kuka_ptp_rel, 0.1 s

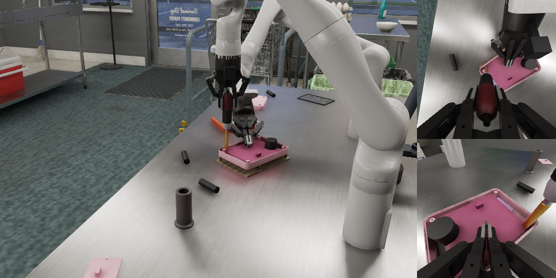R joints -17 68 -43 99 -23 42 125, 420 -16 57, -36 77 -53, 91 42 0, 2. L joints 10 39 -42 82 26 69 12, 477 43 201, -1 -1 -100, -92 -39 1, 29. Camera 152 1186 579, 29 -87 -39, -95 -32 0

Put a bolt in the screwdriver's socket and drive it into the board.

R: GRIP(0.0)
L: GRIP(19.5)
